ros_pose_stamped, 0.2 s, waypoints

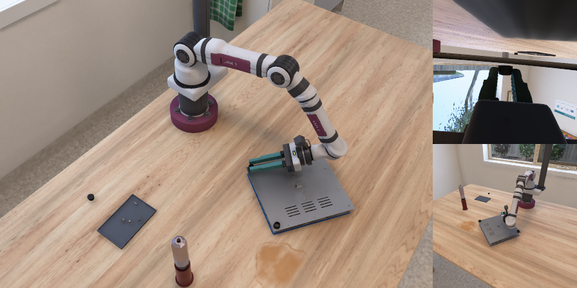R 314 -87 57, -72 -61 -31, 65 -76 0, 18. Camera 638 -694 986, -39 50 -77, 78 62 1
pose: {position: {x: 0.3145, y: -0.0866, z: 0.0574}, orientation: {x: 0.760, y: 0.279, z: -0.550, w: 0.202}}
gripper: {position: 0.0176}

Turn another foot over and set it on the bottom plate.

pose: {position: {x: 0.3140, y: -0.0853, z: 0.0485}, orientation: {x: 0.760, y: 0.278, z: -0.553, w: 0.200}}
gripper: {position: 0.0003}
